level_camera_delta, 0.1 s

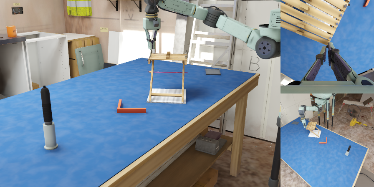R 58 285 1661, 0 100 2, -96 1 -27, 5. Base. Camera 529, 0 32 95, 100 1 0

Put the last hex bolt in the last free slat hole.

R500502499500500500495 B500500500
